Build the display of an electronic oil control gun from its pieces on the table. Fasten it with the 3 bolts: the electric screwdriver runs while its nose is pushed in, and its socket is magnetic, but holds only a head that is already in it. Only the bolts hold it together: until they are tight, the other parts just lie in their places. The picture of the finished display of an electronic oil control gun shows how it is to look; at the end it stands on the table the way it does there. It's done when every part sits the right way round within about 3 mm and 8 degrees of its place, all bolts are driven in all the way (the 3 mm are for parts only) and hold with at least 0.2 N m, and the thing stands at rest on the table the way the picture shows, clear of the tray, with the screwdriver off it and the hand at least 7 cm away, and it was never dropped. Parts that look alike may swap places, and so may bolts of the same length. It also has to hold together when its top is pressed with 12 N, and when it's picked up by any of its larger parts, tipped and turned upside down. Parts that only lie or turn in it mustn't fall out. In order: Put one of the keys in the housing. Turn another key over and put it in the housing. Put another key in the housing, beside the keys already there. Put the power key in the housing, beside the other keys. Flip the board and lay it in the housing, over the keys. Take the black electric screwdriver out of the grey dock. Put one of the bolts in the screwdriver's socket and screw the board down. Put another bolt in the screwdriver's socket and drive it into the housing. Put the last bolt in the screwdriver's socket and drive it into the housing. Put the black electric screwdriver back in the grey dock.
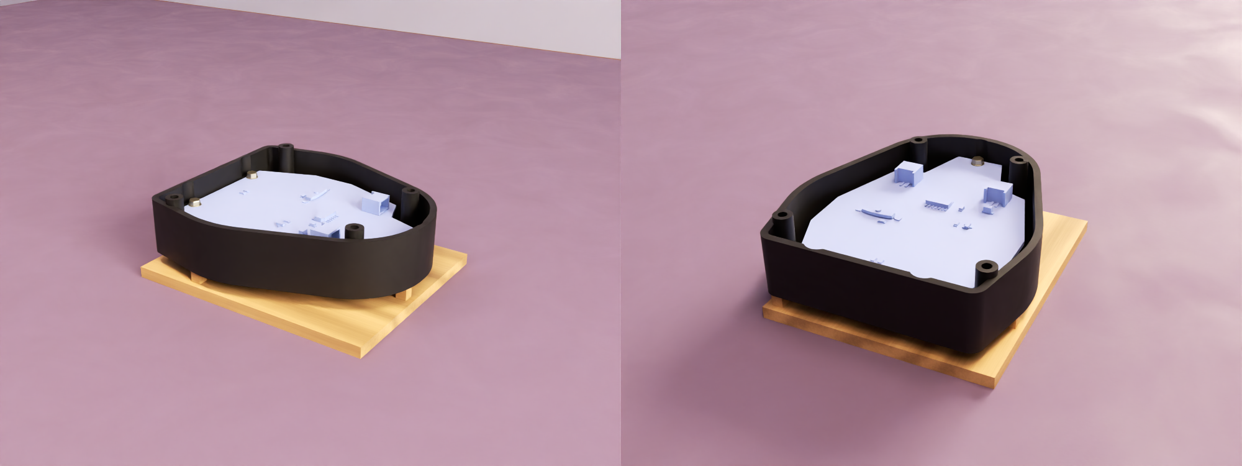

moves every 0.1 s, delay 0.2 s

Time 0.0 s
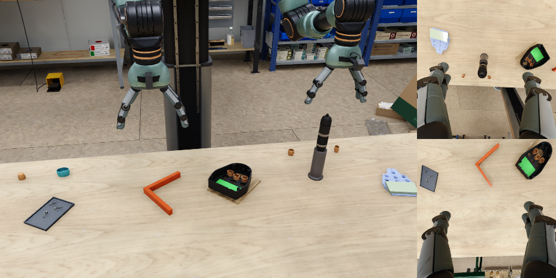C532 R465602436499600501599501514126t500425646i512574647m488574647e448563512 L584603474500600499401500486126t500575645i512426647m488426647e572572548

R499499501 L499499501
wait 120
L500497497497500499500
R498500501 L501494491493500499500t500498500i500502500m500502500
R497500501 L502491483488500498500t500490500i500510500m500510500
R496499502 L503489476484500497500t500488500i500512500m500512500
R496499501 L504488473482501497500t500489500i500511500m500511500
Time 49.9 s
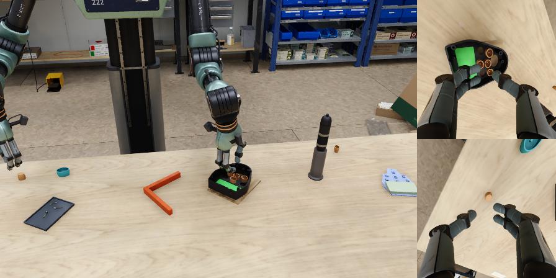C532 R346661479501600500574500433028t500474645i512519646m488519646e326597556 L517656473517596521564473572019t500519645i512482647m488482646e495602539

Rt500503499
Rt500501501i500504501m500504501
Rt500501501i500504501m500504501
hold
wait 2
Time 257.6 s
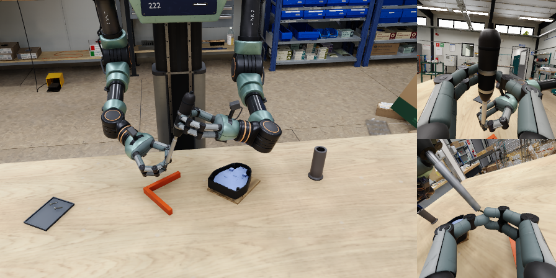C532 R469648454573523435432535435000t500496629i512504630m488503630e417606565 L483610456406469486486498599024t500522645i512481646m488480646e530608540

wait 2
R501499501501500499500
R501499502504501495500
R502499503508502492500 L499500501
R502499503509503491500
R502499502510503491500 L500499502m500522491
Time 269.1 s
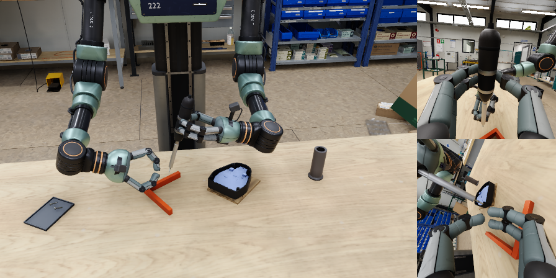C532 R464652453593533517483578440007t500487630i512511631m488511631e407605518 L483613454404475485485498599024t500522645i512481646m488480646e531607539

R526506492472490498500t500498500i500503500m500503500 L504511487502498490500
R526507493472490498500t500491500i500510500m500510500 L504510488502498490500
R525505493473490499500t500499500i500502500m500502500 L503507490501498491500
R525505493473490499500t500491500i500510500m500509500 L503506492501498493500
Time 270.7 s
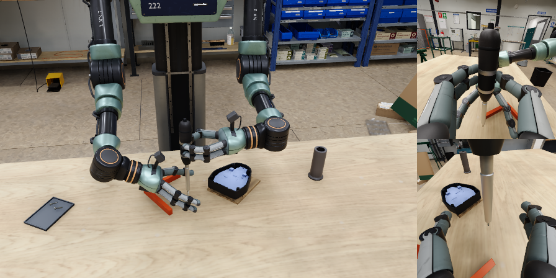C532 R486658445591540511512501401126t500426646i512570647m488570647e422602511 L486623443402502479479498598024t500522645i512481646m488480646e534606533

B467537505
B466538505
B471533504
B479524503
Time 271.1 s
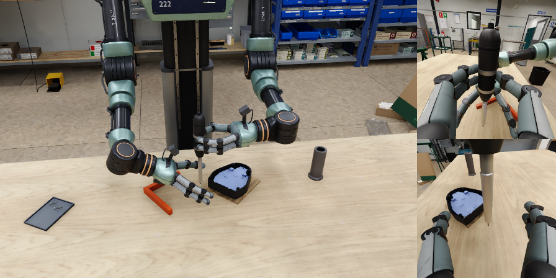C532 R497659456591540512513501401126t500425645i512574646m488574646e433603522 L497623455402502478478498598024t500522645i512481646m488480646e544606546

B491510501
hold
hold
hold
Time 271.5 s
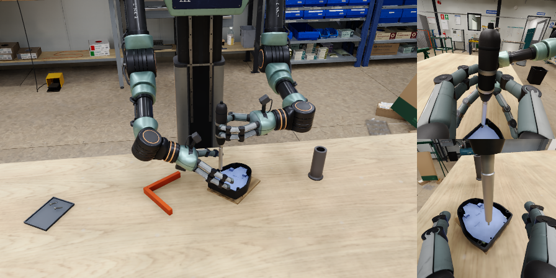C532 R508658468591541513514500401126t500425646i512574646m488574646e442602531 L508623467403501477477498597024t500522645i512481646m488480646e553605556

hold
hold
hold
hold
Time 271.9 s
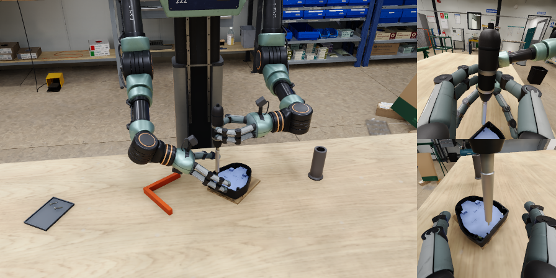C532 R506659466591540513514501401126t500425646i512574646m488574646e442602531 L506623465403502477477498597024t500522645i512481646m488480646e553606556

hold
hold
hold
hold
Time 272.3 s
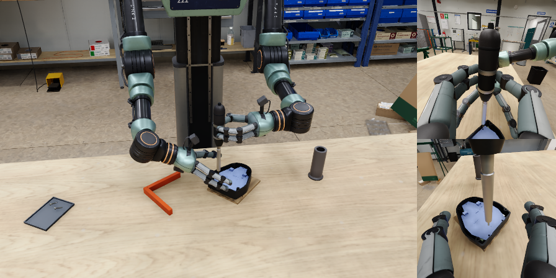C532 R507658467591540513514501401126t500425646i512574646m488574646e442602531 L507623465403502477477498597024t500522645i512481646m488480646e553606556

hold
hold
hold
hold
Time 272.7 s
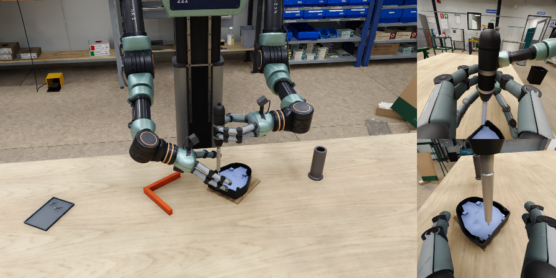C532 R507658467591540513514501401126t500425646i512574646m488574646e442602531 L507623465403502477477498597024t500522645i512481646m488480646e553606556

hold
hold
hold
hold
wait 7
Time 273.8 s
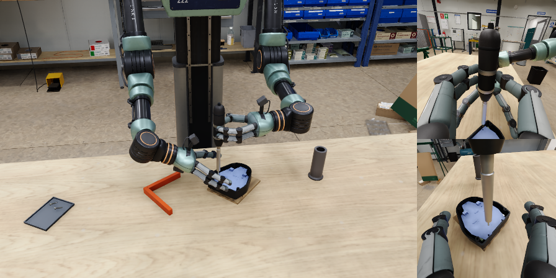C532 R507658467591540513514501401126t500425646i512574646m488574646e442602531 L507623465403502477477498597024t500522645i512481646m488480646e553606556

hold
hold
hold
hold
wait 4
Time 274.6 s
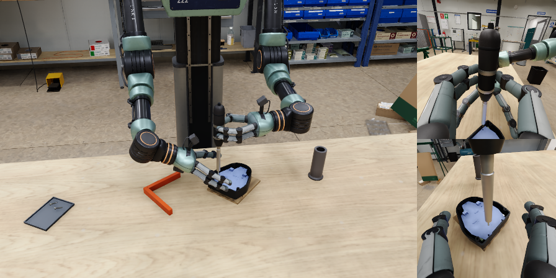C532 R507658467591540513514501401126t500425646i512574646m488574646e442602531 L507623465403502477477498597024t500522645i512481646m488480646e553606556

hold
hold
hold
hold
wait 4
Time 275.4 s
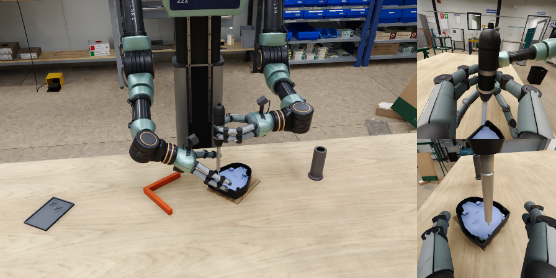C532 R507658467591540513514501401126t500425646i512574646m488574646e442602531 L507623465403502477477498597024t500522645i512481646m488480646e553606556

hold
hold
hold
hold
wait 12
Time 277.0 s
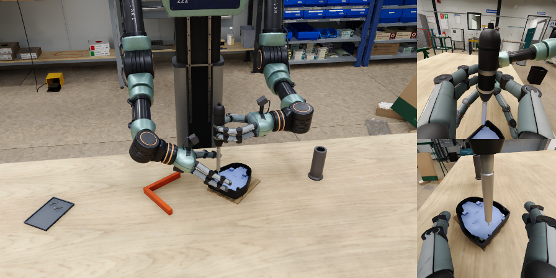C532 R507658467591540513514501401126t500425646i512574646m488574646e442602531 L507623465403502477477498597024t500522645i512481646m488480646e553606556

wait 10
Rt500502500i500497500m500498500
R499501501t500510500i500489500m500490500 L499503501
R498504501t500512500i500487500m500488500 L497508500
R498506501t500511500i500489500m500489500 L496511500
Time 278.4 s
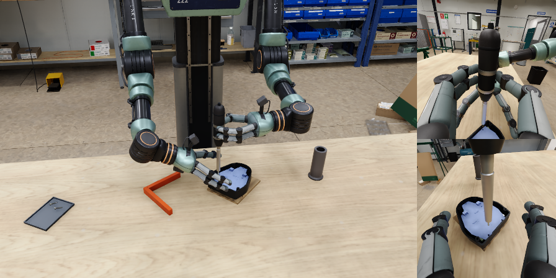C532 R507658467591540513514501401126t500426646i512573646m488573646e442602531 L507623465403502477477498597024t500522645i512481646m488480646e553606556

R499507501499500500500t500507500i500495500m500496500 L496511500
R499506502t500499500i500499500m500500501 L498509501
R499505502t500499501i500497501m500497501 L499507501
R500503501t500501501i500495501m500494501 L500504501
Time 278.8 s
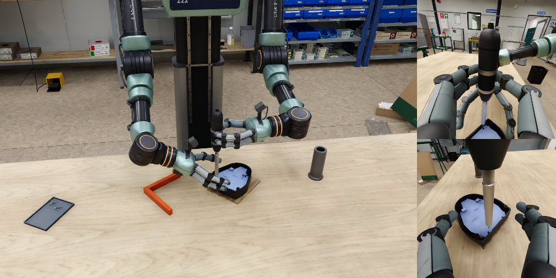C532 R506661467591540513514500401104t500439646i512560647m488560647e442602530 L505628465403502477477498597024t500522645i512481646m488480646e552605554

Ri500494501m500494500
Rt500504500m500495500
Rt500503500
Rt500503500
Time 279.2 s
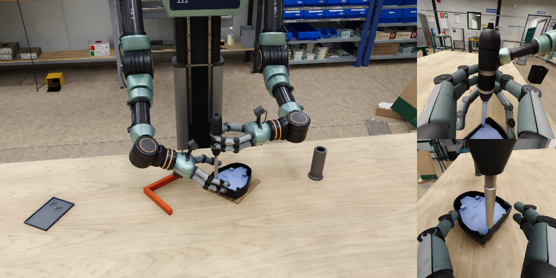C532 R506663467591540512514500401100t500439647i512556647m488556648e442601529 L505630465403502477477498597024t500522645i512481646m488480646e552605553

R500499502t500499499i500504499m500504499
hold
hold
hold
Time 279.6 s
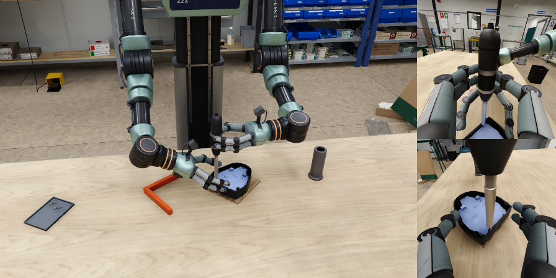C532 R506663467591540512514500401097t500442647i512555647m488555647e442601529 L505630465403502477477498597024t500522645i512481646m488480646e552605553

hold
hold
hold
hold
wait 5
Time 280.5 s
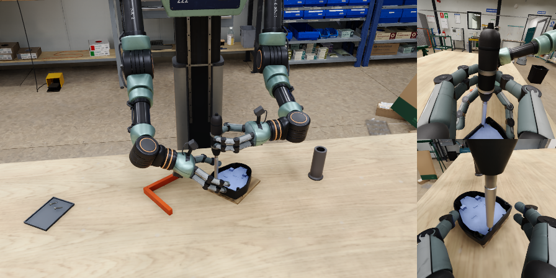C532 R506663467591540512514500401100t500441646i512557647m488558647e442601529 L505630465403502477477498597024t500522645i512481646m488480646e552605553

hold
hold
hold
hold
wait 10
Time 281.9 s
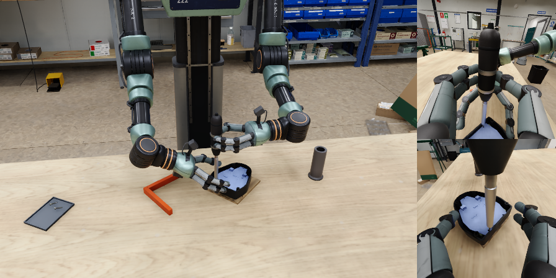C532 R506663467591540512514500401100t500441646i512557647m488558647e442601529 L505630465403502477477498597024t500522645i512481646m488480646e552605553

hold
hold
hold
hold
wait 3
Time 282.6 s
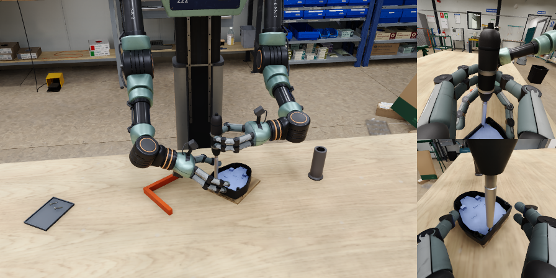C532 R506663467591540512514500401100t500441646i512557647m488558647e442601529 L505630465403502477477498597024t500522645i512481646m488480646e552605553

hold
hold
Li500521492
hold
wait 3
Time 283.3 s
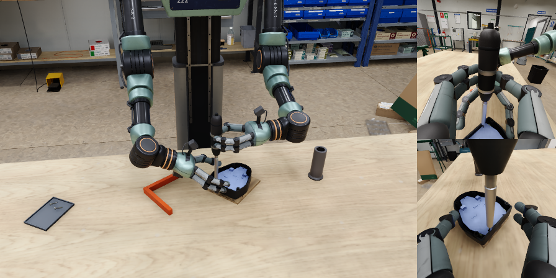C532 R506663467591540512514500401100t500441646i512557647m488558647e442601529 L505630465403502477477498597024t500522645i512481646m488480646e552605553

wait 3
L500499502
L499499503
hold
L499499501
hold
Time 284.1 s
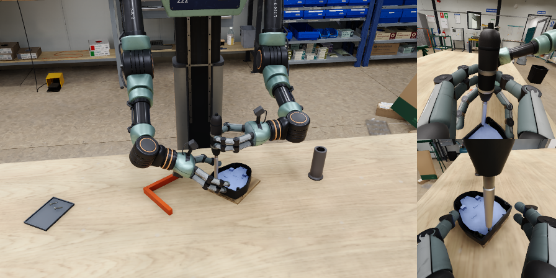C532 R506663467591540512514500401100t500441646i512557647m488558647e442601529 L505630465403502477477498597024t500522645i512481646m488480646e552605554

hold
hold
hold
hold
hold
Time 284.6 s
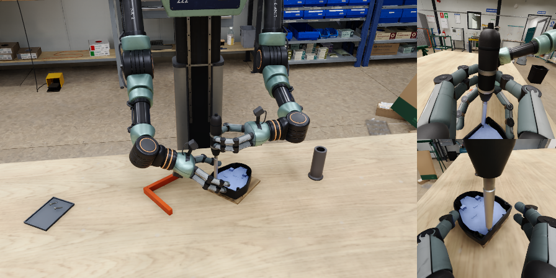C532 R506663467591540512514500401100t500441646i512557647m488558647e442601529 L505631465403502477477498597024t500522645i512481646m488480646e552605554

hold
hold
hold
hold
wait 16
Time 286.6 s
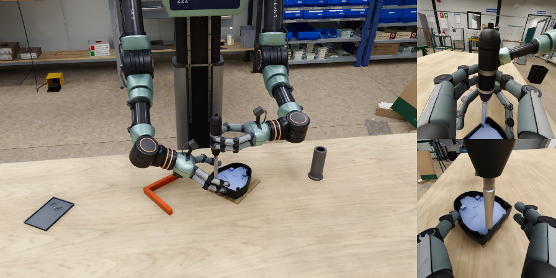C532 R506663467591540512514500401100t500441646i512557647m488558647e442601529 L505631465403502477477498597024t500522645i512481646m488480646e552605554

hold
hold
hold
hold
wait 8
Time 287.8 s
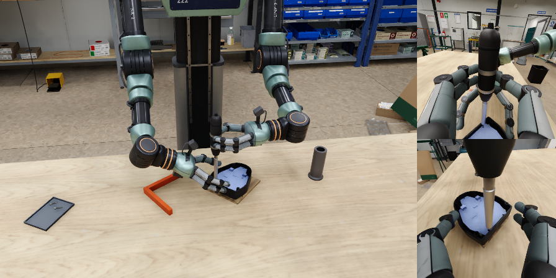C532 R506663467591540512514500401100t500441646i512557647m488558647e442601529 L505631465403502477477498597024t500522645i512481646m488480646e552605554

hold
hold
hold
hold
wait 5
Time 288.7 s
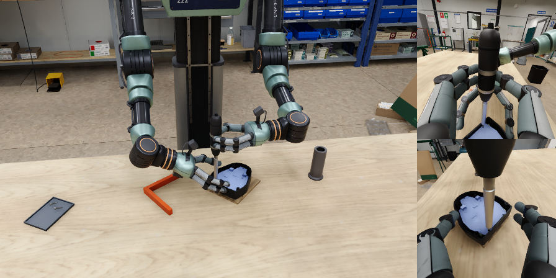C532 R506663467591540512514500401100t500441646i512557647m488558647e442601529 L505631465403502477477498597024t500522645i512481646m488480646e552605554

R500500501 L500500502
R500503501e500503498 L500502502e500504499
R500503501 L500503501
hold
hold
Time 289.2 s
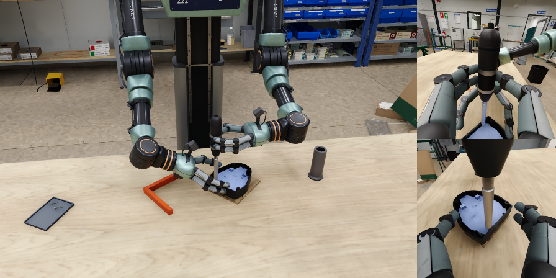C532 R506664467591540512514500401100t500441646i512557647m488558647e442602529 L505632465403502477477498597024t500522645i512481646m488480646e552605554

hold
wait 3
R500497501
R499489501 L500502501
R497480501500500498500t500505500i500496500m500496500 L500505501
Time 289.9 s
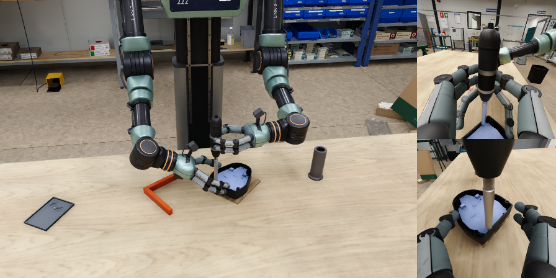C532 R506664467591540512514500401100t500441646i512557647m488558647e442602529 L505632465403502477477498597024t500522645i512481646m488480646e552606554

R490471500501501493500t500513500i500488500m500488500 L501505502
R483466499502501488500m500488500 L501503502
R478463498503501484500i500488500m500488500
R477463498503501482500t500504499i500488500m500488500
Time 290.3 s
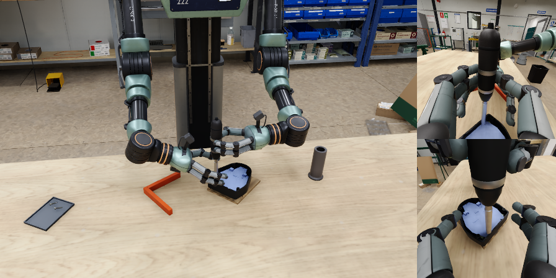C532 R504655467593534512513500401085t500449646i512550647m488551647e440604532 L505634465403502477477498597024t500522645i512481646m488480646e553606553

R476462497503501482500t500503500i500488500m500488500 L500502501
R479462497502501483500t500505500i500495500m500495500
R489462498501501487500t500508500i500496500m500495500
R500463500501501491500t500509500 L500501502
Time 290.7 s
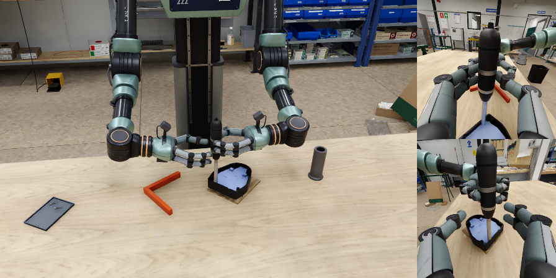C532 R494639465599510511511501401065t500455646i512537647m488537647e432604533 L505634465403502477477498597024t500522645i512481646m488480646e553605553

R508470501501500495500t500501500i500496500m500496500 L500502502
R511478501t500504499i500494499m500494499
R507489501t500504499
R502497501 L500503501
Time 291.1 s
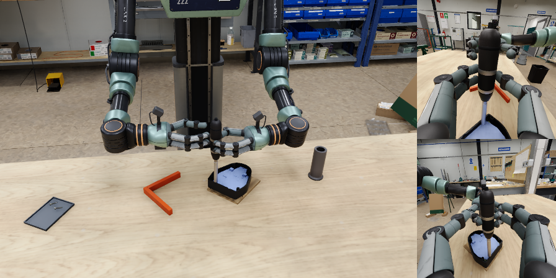C532 R495625465599499511511501401055t500462646i512534647m488533647e429605535 L505634465403502477477499597024t500522645i512481646m488480646e553605553

Rt500501500i500503500m500504500 L500503501
Ri500504501m500504501
L501502501
hold
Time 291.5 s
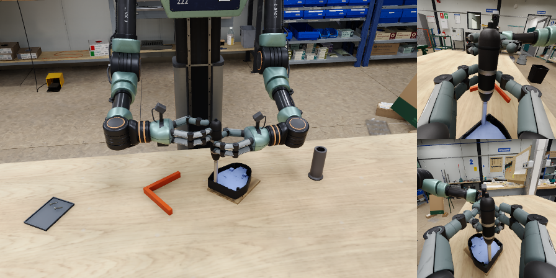C532 R496623465599499511511501401049t500465645i512531646m488531646e430605536 L505635465403501477477499597024t500522645i512481646m488481646e553605552

hold
hold
hold
hold
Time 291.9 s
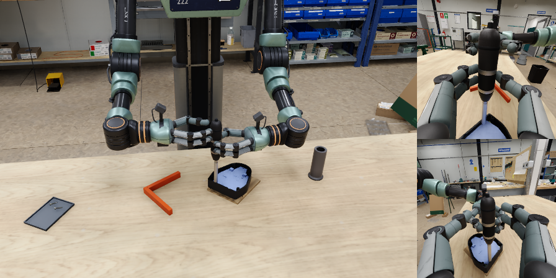C532 R496623465599499511511501401052t500465645i512534647m488534647e430605536 L505635465403502477477498597024t500522645i512481646m488481646e553605552

hold
hold
hold
hold
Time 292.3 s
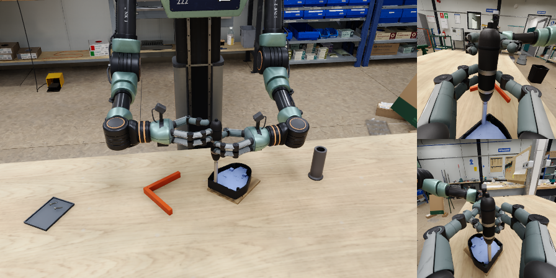C532 R496623465599499511511501401052t500465645i512534647m488534647e430605536 L505635465403502477477498597024t500522645i512481646m488481646e553605552

hold
R504498501
R509498501
R513498501
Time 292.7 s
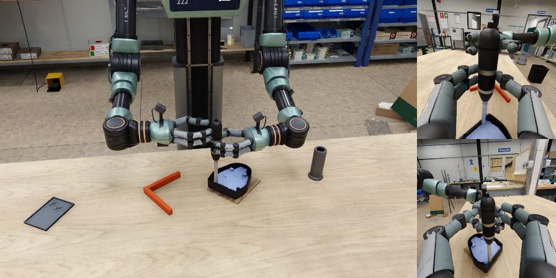C532 R496623465599499511511501401052t500465645i512534647m488534647e430605536 L505635465403502477477498597024t500522645i512481646m488481646e553605552

R514498501
R510499501
hold
hold
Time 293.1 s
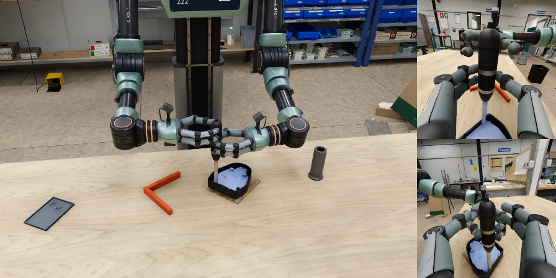C532 R501623465599499511511501401052t500465645i512534647m488534647e434606536 L505635465403502477477498597024t500522645i512481646m488481646e553605552

Rt500505501i500495500m500495500
hold
Rt500505500i500495500m500495500
Rt500506500i500494500m500495500
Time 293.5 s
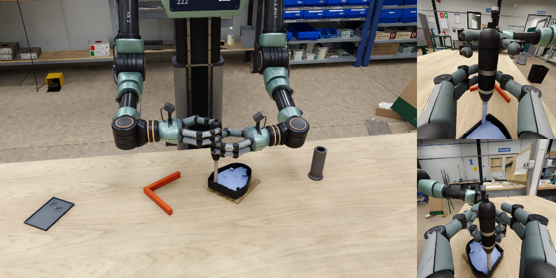C532 R501623465599499511511501401047t500467646i512532647m488532647e434606536 L505635465403502477477498597024t500522645i512481646m488481646e553605552

Rt500506500i500494500m500495500
Rt500505500i500494500m500495500
Rt500506500i500494500m500495500
Rt500506500i500494500m500495500
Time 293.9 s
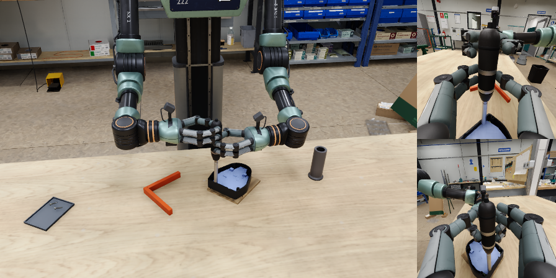C532 R501623465599499511511501401034t500474646i512525647m488526647e434606536 L505635465403502477477498597024t500522645i512481646m488481646e553605552

Rt500505500i500499500m500495500 Lm500522492
Rt500507498i500494498m500494499
Rt500518492i500485494m500486495
Rt500528486i500477491m500478491
Rt500528485i500476490m500477490 Lt500472486
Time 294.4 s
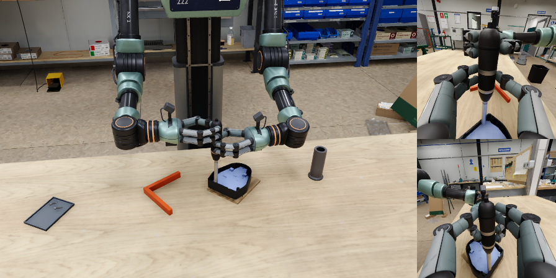C532 R501623465599499511511501401028t500478646i512523647m488523647e434606536 L505635465403502477477498597024t500522645i512481646m488481646e553605552

Rt500529486i500475491m500476491
Rt500528486i500475490
hold
hold
hold
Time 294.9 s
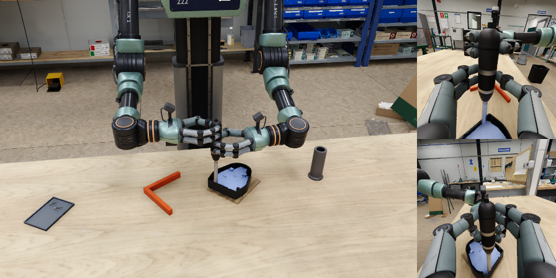C532 R502623465599499510511501401025t500480645i512521646m488522647e434606536 L505635465403502477477498597024t500522644i512481646m488481646e553605552

hold
R500502501 L501503502
R500504501
R500506500 L501503501
R500507500501500501500 Lt500472487
R500507501 L500502501
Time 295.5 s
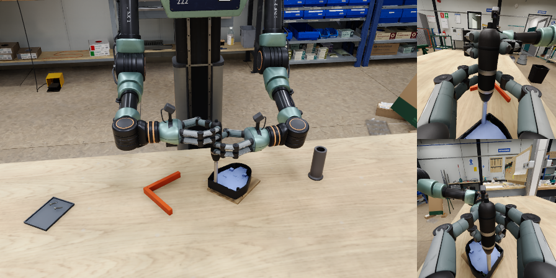C532 R502624465599498511511501401025t500480645i512521646m488522647e434606536 L505635465403502477477498597024t500522644i512481646m488481646e553605552

R499506501 L500503502
hold
R499505500 L500503501m500522491
hold
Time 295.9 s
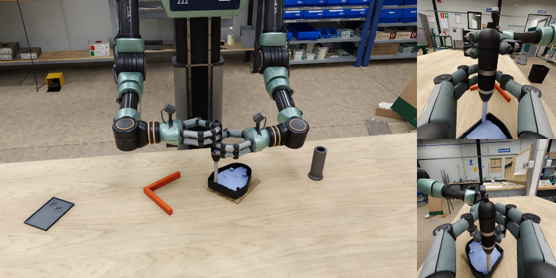C532 R502624465599498510510501401025t500480645i512521646m488522647e435605535 L505636465403502477477499597024t500521644i512481646m488480646e553605551

R499504501
hold
Rm500476490 L500503502
hold
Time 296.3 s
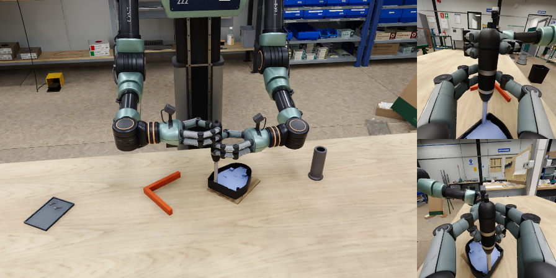C532 R502624465599498510510501401025t500480645i512522646m488522647e435605535 L505636465403502477477499597024t500522644i512481646m488481646e553605551

hold
R500504501
hold
hold
